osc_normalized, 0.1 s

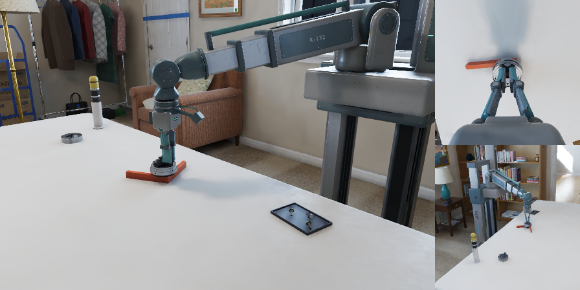R 559 -280 70, 0 0 -100, 91 42 0, 7. Base. Camera 1106 475 405, -66 -68 -31, -72 70 0

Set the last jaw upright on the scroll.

[0.000, 0.000, 0.000, 0.000, 0.000, 0.000, 0.65, 0.000, 0.000, 0.000]
